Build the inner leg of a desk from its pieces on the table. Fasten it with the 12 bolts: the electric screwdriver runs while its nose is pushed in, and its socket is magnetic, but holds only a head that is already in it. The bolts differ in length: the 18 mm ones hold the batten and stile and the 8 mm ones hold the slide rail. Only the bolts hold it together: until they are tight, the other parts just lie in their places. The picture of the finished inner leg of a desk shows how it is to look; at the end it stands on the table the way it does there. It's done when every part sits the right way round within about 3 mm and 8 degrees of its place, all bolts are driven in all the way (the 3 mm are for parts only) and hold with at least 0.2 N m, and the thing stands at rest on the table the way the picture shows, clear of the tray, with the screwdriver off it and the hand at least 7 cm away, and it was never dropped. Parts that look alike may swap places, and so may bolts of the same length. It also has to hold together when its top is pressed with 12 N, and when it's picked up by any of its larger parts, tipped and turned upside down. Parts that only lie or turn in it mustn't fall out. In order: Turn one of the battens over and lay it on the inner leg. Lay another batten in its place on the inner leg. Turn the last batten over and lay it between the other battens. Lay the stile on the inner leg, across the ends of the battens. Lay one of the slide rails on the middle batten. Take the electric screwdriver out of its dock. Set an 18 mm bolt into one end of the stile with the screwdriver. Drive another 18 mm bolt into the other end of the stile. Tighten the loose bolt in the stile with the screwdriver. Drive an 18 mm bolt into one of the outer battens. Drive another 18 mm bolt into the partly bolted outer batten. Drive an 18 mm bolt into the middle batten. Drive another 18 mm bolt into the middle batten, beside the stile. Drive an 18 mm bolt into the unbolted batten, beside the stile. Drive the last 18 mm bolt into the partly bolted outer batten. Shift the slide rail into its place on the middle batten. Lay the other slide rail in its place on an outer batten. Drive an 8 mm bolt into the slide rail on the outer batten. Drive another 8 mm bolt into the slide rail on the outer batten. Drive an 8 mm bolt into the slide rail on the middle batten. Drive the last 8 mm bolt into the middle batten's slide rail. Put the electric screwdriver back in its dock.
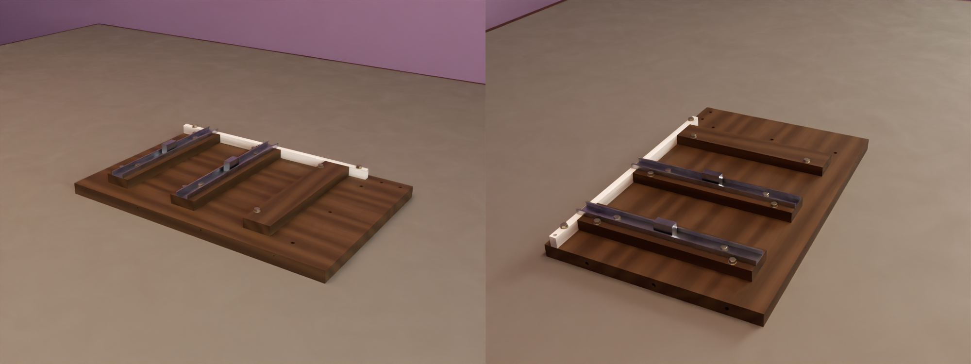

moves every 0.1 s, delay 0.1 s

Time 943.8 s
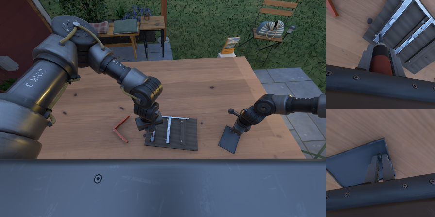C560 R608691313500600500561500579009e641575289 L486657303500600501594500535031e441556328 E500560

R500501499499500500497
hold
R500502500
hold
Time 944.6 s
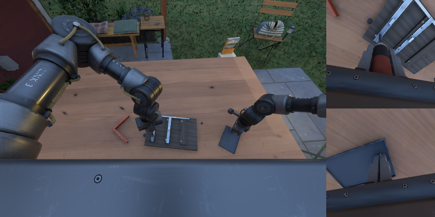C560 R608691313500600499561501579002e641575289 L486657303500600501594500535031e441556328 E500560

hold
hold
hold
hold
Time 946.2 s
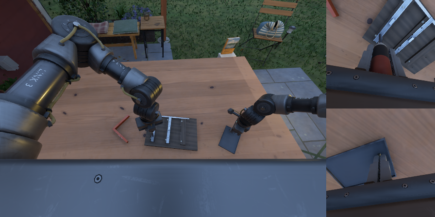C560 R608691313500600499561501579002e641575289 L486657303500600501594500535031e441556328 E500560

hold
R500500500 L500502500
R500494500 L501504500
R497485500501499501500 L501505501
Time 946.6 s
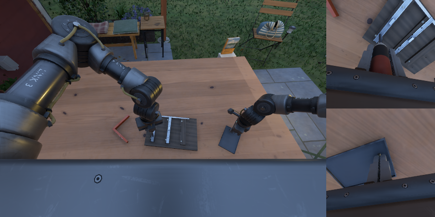C560 R608691313500600499561501579002e641575289 L486657303500600501594500535031e441556328 E500560

R487475501502497506500
R474471502503495513500 L500503500
R459473503504493520500
R448477505506491525500 L500504500
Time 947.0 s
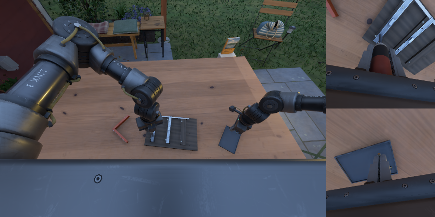C560 R602682313491600502558504582002e645571285 L486658303499600501594500535031e441557328 E500560

R444479504507490527500e508500487
R445480503508491527500
R445480503510492528500
R446480503511492528500 L500503500
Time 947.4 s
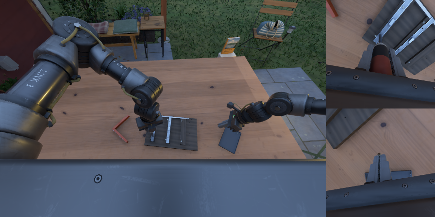C560 R579672315455589507542515589002e648570280 L486658303499600501594500535031e441557328 E500560

R447479503512492527500
R446478504512493527500e493519502 L500504500
R446478506513494527500
R449479506513495526500
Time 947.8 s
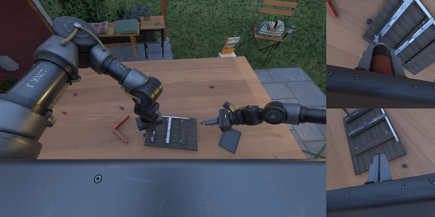C560 R556664316423563512526513596002e647577279 L486658304499600501594500535031e441557328 E500560

R453481504513496524500
R461483503511498520500
R472487502508499515500
R483491501505499510500 L500504500
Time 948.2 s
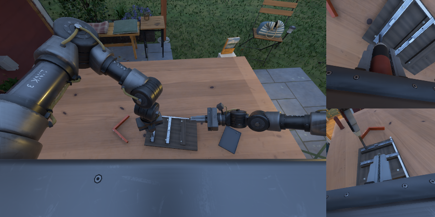C560 R536655317406531515517503599002e641589281 L486658303499600501594500535031e441558328 E500560

R492496500
hold
hold
L500504500
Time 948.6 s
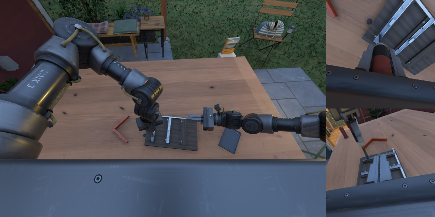C560 R532653317404521515516500599002e639593281 L486658303499600501594500535031e441558328 E500560

hold
hold
L500503499
hold
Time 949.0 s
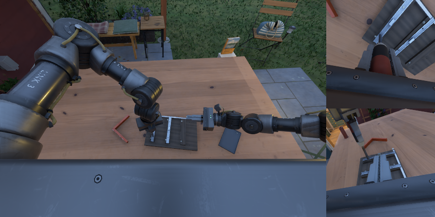C560 R532653317404521515516500599002e639593281 L486659303499600501594500535031e441558328 E500560

L500504499
L500504500
hold
hold
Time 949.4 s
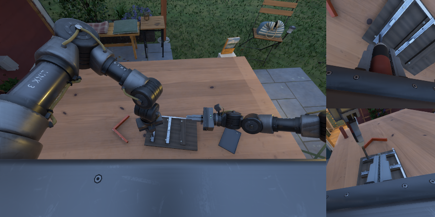C560 R532653317404522515516500599002e639593281 L486659303499600501594500535031e441558328 E500560

hold
hold
hold
hold
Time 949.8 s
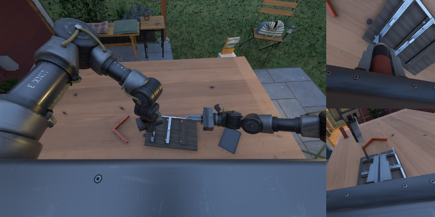C560 R532653317404522515516500599002e639593281 L486659303499600501594500535031e441558328 E500560

hold
hold
hold
hold
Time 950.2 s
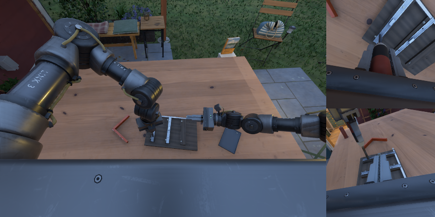C560 R532653317404522515516500599002e639593281 L486659303499600501594500535031e441558328 E500560

hold
hold
hold
hold
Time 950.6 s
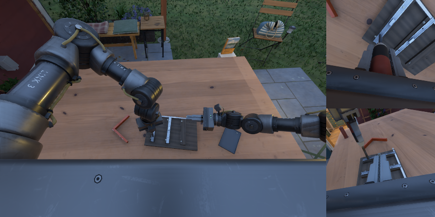C560 R532653317404522515516500599002e639593281 L486659303499600501594500535031e441558328 E500560

hold
hold
hold
hold
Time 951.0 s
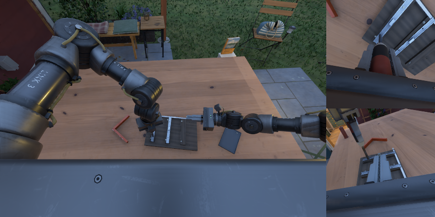C560 R532653317404522515516500599002e639593281 L486659303499600501594500535031e441558328 E500560

hold
hold
hold
hold
